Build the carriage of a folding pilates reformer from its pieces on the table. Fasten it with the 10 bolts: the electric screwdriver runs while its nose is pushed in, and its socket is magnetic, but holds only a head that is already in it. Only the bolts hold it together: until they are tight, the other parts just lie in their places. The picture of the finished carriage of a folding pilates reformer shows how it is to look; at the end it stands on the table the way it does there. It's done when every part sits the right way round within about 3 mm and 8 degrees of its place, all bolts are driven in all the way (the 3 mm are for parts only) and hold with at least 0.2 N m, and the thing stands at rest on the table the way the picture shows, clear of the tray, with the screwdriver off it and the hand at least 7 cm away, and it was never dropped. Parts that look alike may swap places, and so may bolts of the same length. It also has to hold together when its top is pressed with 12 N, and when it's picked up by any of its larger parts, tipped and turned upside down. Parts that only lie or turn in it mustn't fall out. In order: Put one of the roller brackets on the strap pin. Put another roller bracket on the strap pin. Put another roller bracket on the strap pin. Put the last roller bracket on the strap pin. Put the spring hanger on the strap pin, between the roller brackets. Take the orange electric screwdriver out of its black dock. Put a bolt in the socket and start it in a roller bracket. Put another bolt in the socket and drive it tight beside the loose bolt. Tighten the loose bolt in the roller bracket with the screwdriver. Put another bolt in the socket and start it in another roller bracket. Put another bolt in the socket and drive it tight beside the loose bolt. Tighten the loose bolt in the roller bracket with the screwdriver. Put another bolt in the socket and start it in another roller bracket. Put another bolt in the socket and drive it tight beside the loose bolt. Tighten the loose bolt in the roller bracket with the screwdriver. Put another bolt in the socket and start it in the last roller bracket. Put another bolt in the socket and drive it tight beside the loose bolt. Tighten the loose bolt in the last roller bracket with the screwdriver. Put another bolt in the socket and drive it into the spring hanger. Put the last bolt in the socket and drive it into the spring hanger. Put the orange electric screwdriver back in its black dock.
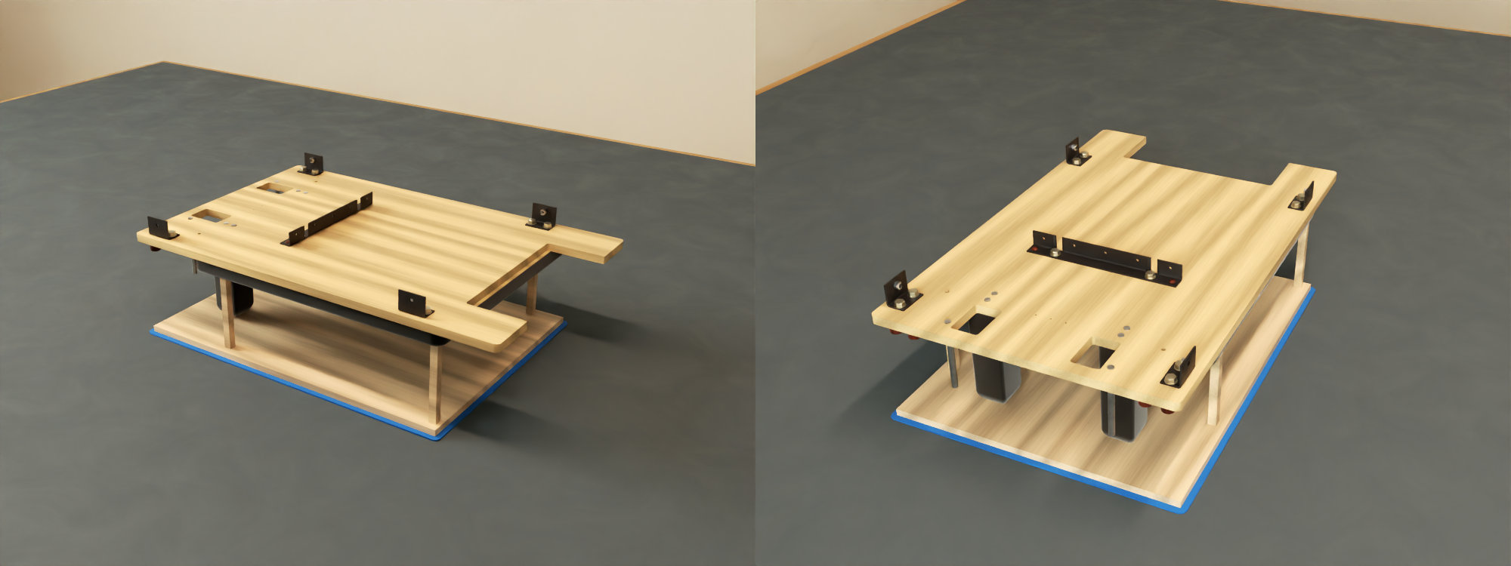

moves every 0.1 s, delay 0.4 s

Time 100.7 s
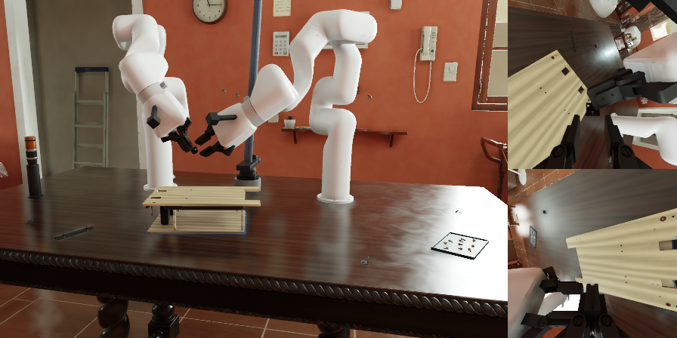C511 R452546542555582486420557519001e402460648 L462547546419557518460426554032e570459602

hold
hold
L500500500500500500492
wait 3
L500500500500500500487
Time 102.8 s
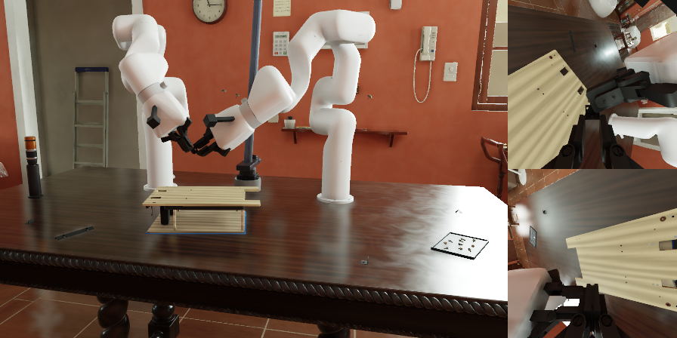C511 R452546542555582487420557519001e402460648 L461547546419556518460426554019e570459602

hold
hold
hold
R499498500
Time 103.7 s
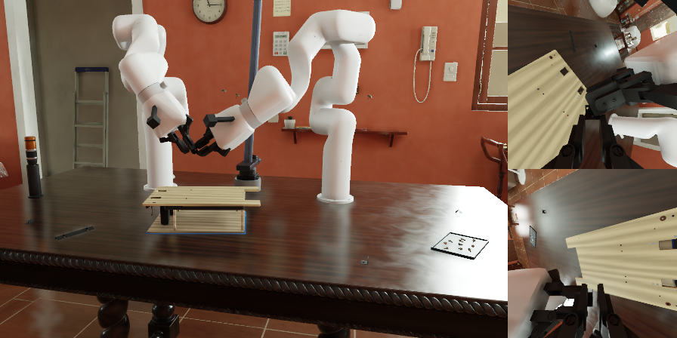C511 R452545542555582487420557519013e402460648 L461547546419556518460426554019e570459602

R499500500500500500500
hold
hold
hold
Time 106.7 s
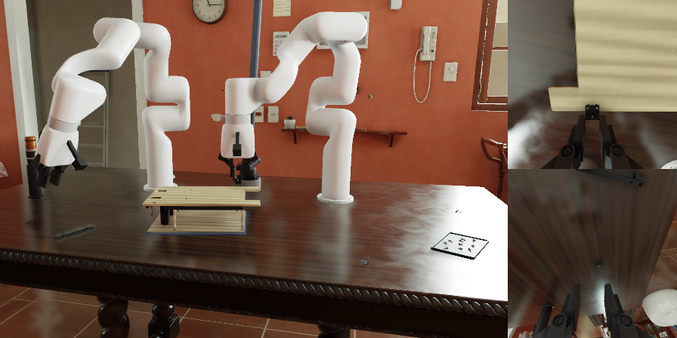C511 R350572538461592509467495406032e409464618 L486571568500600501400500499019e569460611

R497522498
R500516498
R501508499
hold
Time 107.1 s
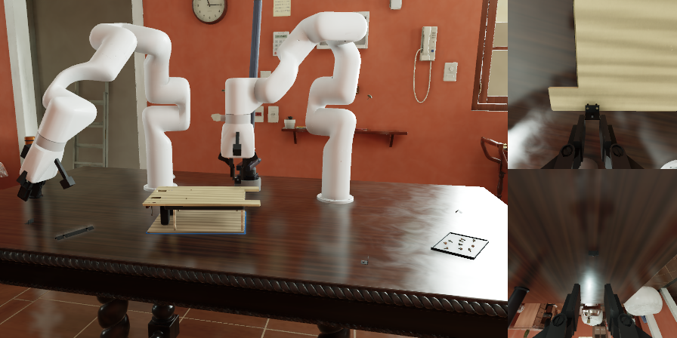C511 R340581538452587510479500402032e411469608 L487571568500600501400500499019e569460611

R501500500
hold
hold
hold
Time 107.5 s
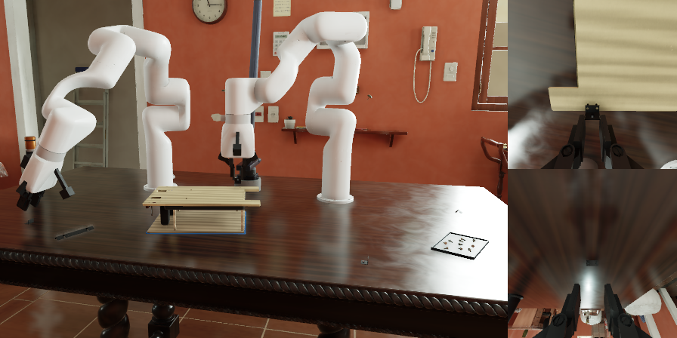C511 R340585538451587510480500402032e411471605 L487571568500600501400500499019e569460611

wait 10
L500503500499501500500
L500506501
L500508501499501500500
L500505500
L500503500499500500500
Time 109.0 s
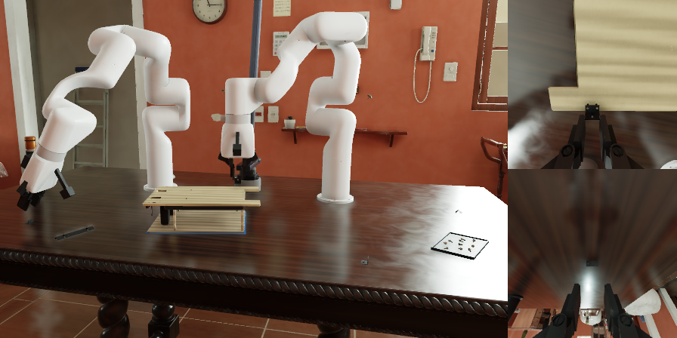C511 R340585538451587510480500402032e411470605 L486572568500600500400500500019e569460611

hold
hold
hold
hold
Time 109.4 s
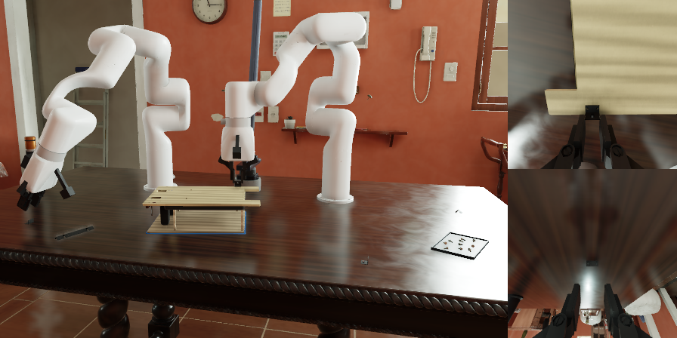C511 R340585538451587510480500402032e411470605 L487574568500600499400500500019e568460610

hold
L500500501
L501501501
hold
hold
L500501500
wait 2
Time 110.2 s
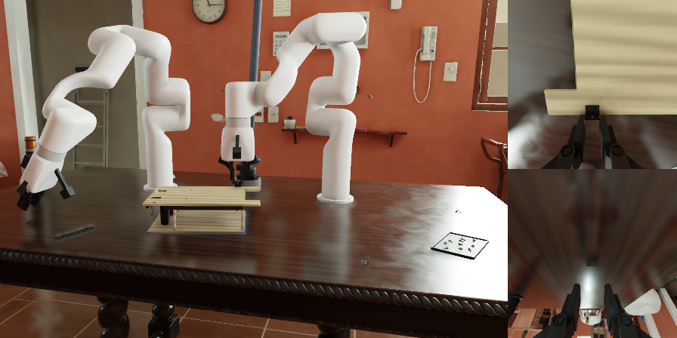C511 R340585538451587510480500402032e411470605 L487574568500600499400500500019e568460610

L500501500
hold
hold
hold
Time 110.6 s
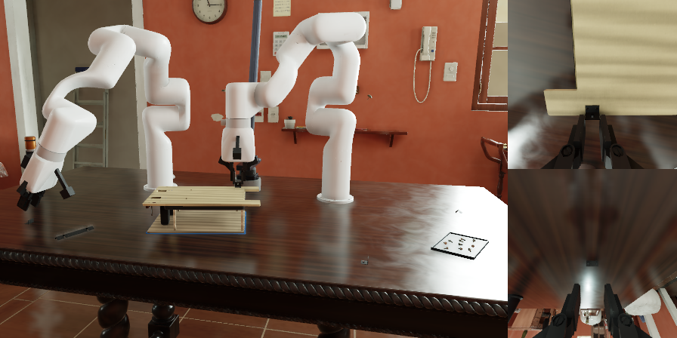C511 R340585538451587510480500402032e411470605 L487575568500600499400500500019e568460610

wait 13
L500501500500500500514
L500501500500500500505
hold
hold
L500500500500500500503
hold
hold
hold
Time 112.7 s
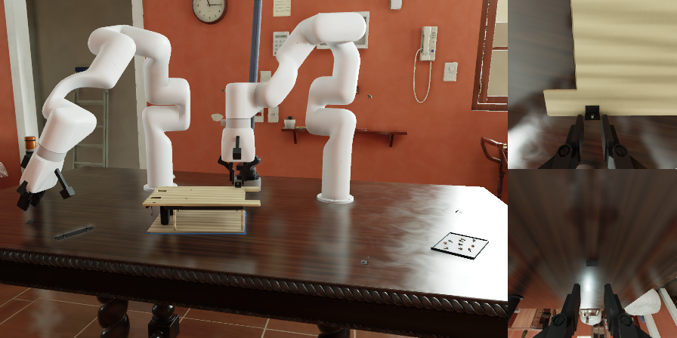C511 R340585538451587510480500402032e411470605 L487575568500600499400500500023e568460610

hold
L500496500
L500492500
L499485500
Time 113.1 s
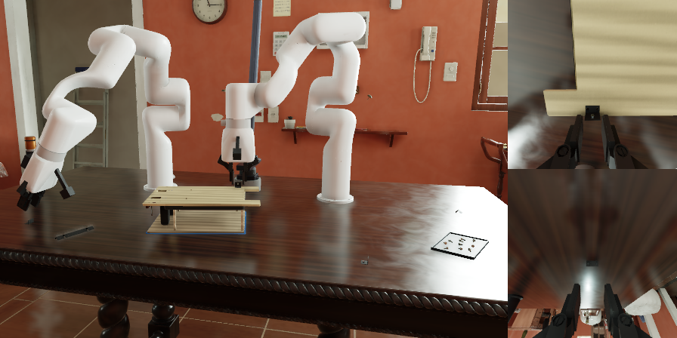C511 R340585538451587510480500402032e411470605 L487575568500600499400500500029e568460610

L499484501
L498488500
hold
L500500500
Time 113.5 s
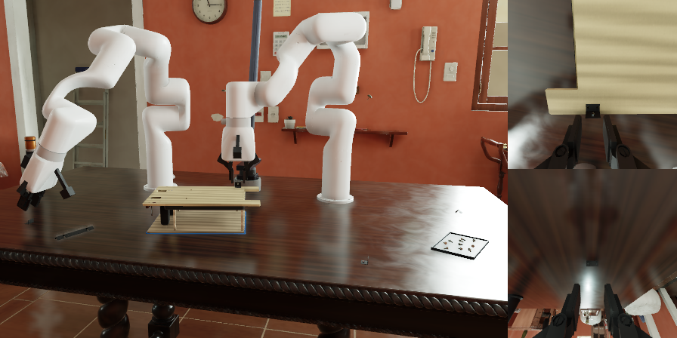C511 R340585538451587510480500402032e411470605 L487573569500600498400500500029e570460612

hold
hold
hold
hold
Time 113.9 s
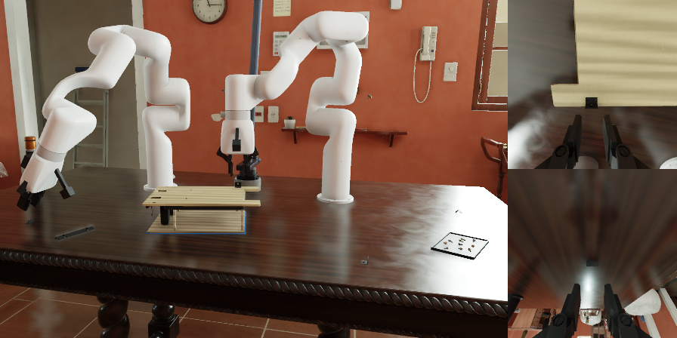C511 R340585538451587510480500402032e411470605 L486569569500600499400500500029e571460613

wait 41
R500502500
R499509500
R499516500
R499519500
R500518500
R499514500
R500509500500500500500
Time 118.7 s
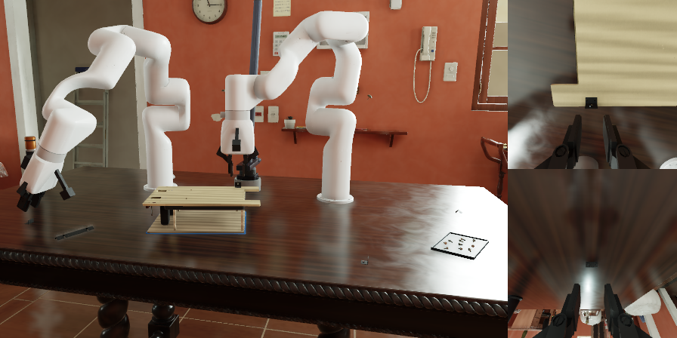C511 R340587538451587510480500402032e411472602 L486569569500600499400500500029e571460613

hold
hold
R500500500500500500492
hold
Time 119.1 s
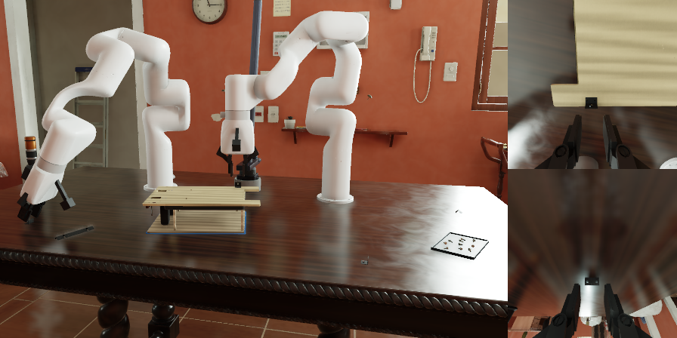C511 R339594538451587510479500402032e411475598 L486569569500600499400500500029e571460613

hold
hold
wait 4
R500500500500500500488
hold
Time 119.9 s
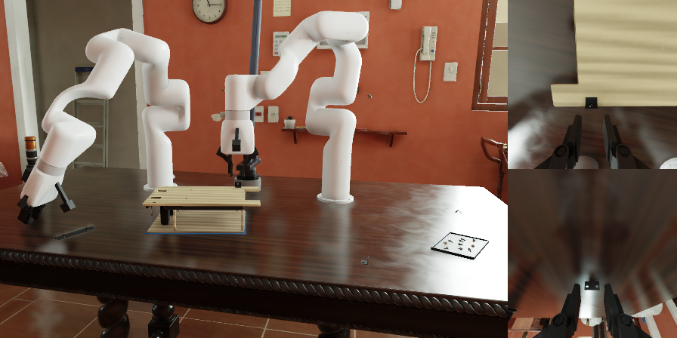C511 R339594538451587510479500402026e411475598 L486569569500600499400500500029e571460613

hold
hold
R500500500500500500491
hold
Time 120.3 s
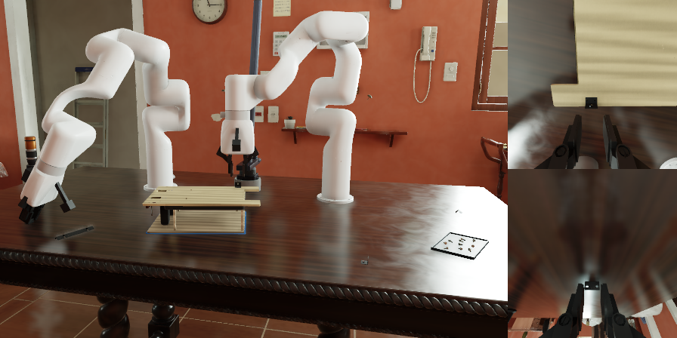C511 R339594538451587510479500402019e411475598 L486569569500600499400500500029e571460613

hold
hold
hold
hold
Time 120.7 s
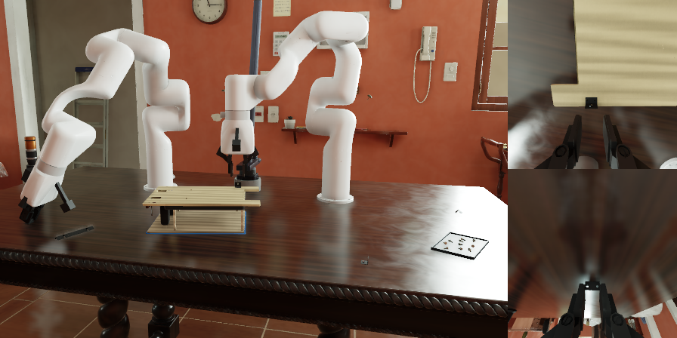C511 R339595538451587510479500402019e411475598 L486569569500600499400500500029e571460613

R500499500
R501492500
R501485500
R500484500
R500489501
hold
R500497499
R500500500
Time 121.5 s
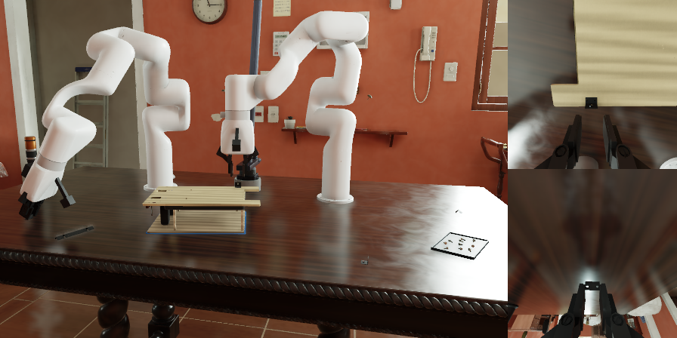C511 R340590538451587510479500402019e411473601 L486569569500600499400500500029e571460613

hold
hold
hold
hold
hold
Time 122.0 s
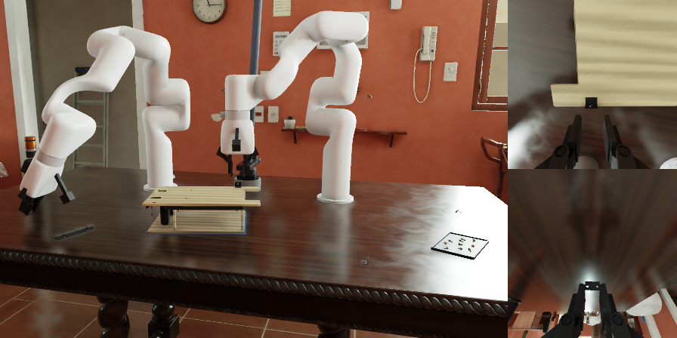C511 R340588538451587510479500402019e411472602 L486569569500600499400500500029e571460613

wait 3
R500497500 L500497500
R500490500 L500489499500502501500
R502482500499502499500 L498482497501505504503
R509479502496507498500 L497484494501511507500
R517481502492512495500 L496490491501517511500
R528484503489519492500 L493493488501523515500
R535485503487525490500 L491492485500527519500
R542487503486529488500 L490492484498529521500
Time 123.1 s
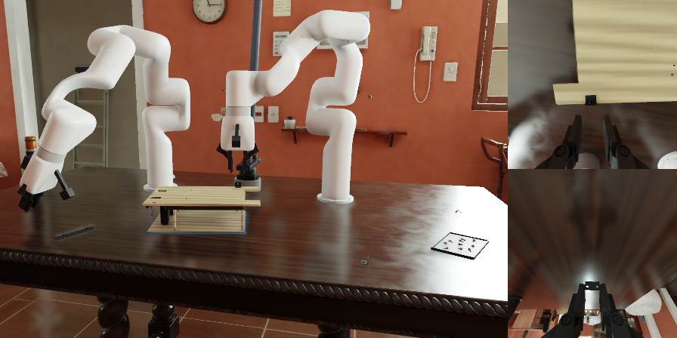C511 R340583538452587510477498403019e410469607 L486564568496600499400496505029e574460616

R543488504487531487500 L490492484495528522500
R544487504488533487500 L490491483493528523500
R543487503490533486500 L489491484491527523500
R544487504492534485500 L489491483489526524500
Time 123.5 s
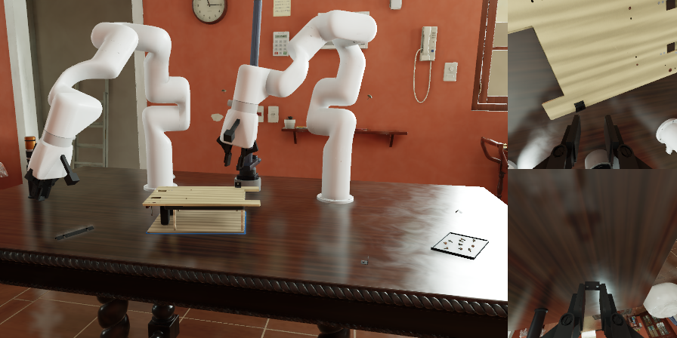C511 R352577539464593507449487415019e409464618 L483561563475597505411475538032e579460614

R542486504494534485500 L490492484487525524500
R545486504496534485500 L490490483485524525500
R542487504497534485500 L489489485484522525500
R542486504499535484500 L488490485482521525500
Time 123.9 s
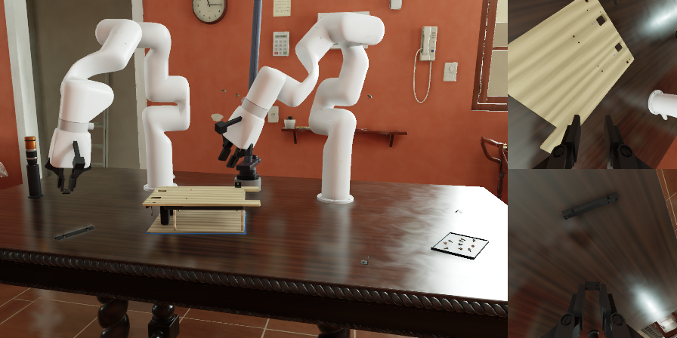C511 R370571540485599502414488451019e407461629 L478557556448585511445457572032e581460609

R541486504501534484500 L489490485481518524500
R543485504502533483500e491500518 L490489485481515524500
R545485503504533483500 L491491486483513521500
R544486503506532483500 L493494490486510517500
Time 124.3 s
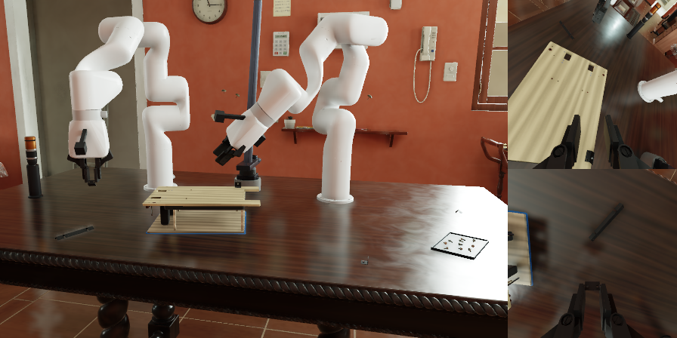C511 R389566542506600498400506499019e405460638 L474553550426565517488462592032e579460603

R543487502508532482500 L496495492489506513500
R541487501509531482500 L498497495492504509500
R542487502511530482500 L498498496495502506500
R543487504513530482500 L499499498498501503500
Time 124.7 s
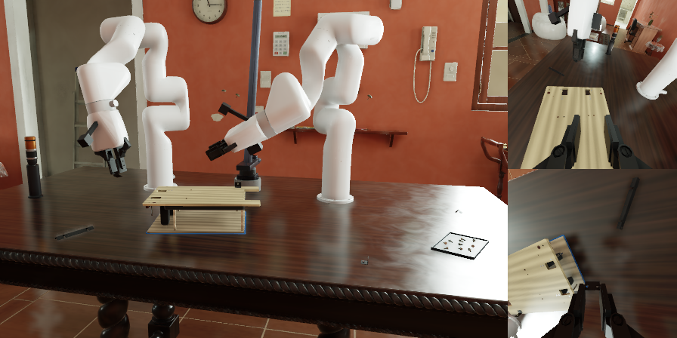C511 R407560543528596493416528546019e402460645 L469549544412543521517487598032e572460598

R542487505514529481500
R542485506515528481500
R542485505516526481500
R538486504516523483500
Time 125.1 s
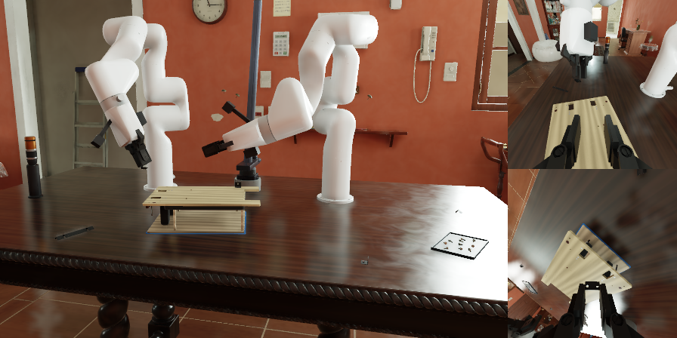C511 R425554544547587489453535581019e402460649 L468548542409535521523500597032e569460597

R533488504515519484500
R525489502512515487500
R520492502510511490500
R514494500507507493500
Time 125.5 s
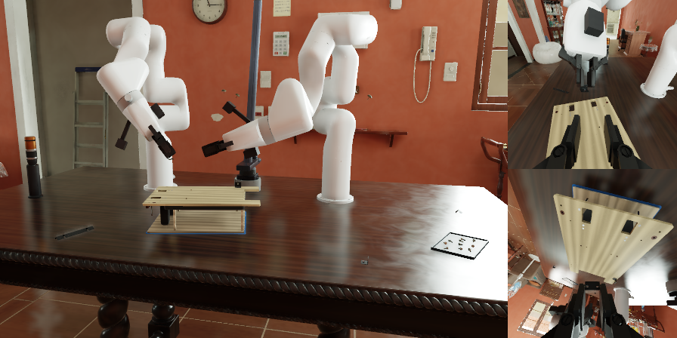C511 R443548546564575485498521598019e401460652 L468548542409534522523500597032e569460597

R509497500504505496500
R505500499502502498500
R502500500
hold
